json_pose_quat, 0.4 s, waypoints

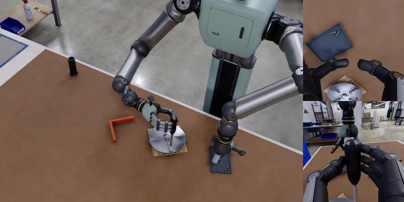R 530 -66 228, 11 99 -3, 99 -11 4, 23, tips 0 -21 145, 23 20 146, 0 19 146, -23 18 147. L 534 177 127, -1 0 -100, 99 -14 -1, 14, tips 0 17 128, 23 -100 131, 0 -16 130, -23 -98 133. Base. Camera 1499 333 1477, -61 -32 -73, -48 88 2
{"right": {"position": [0.530, -0.066, 0.228], "rotation": [0.453, -0.527, -0.489, -0.528], "gripper": 0.023, "thumb": [0.000, -0.021, 0.145], "index": [0.023, 0.020, 0.146], "middle": [0.000, 0.019, 0.146], "ring": [-0.023, 0.018, 0.147]}, "left": {"position": [0.534, 0.177, 0.127], "rotation": [0.005, -0.756, -0.654, 0.002], "gripper": 0.014, "thumb": [0.000, 0.017, 0.128], "index": [0.023, -0.100, 0.131], "middle": [0.000, -0.016, 0.130], "ring": [-0.023, -0.098, 0.133]}, "base": [0.000, 0.000, 0.000]}

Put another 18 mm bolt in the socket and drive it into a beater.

{"right": {"rotation": [0.452, -0.526, -0.489, -0.529], "gripper": 0.008, "thumb": [0.000, 0.007, 0.132], "index": [0.023, 0.005, 0.141], "middle": [0.000, 0.005, 0.141], "ring": [-0.023, 0.004, 0.142]}, "left": {"position": [0.514, 0.187, 0.116], "rotation": [0.009, -0.918, -0.397, 0.004], "gripper": 0.015, "thumb": [0.000, 0.017, 0.129], "index": [0.023, -0.103, 0.129], "ring": [-0.023, -0.102, 0.129]}}
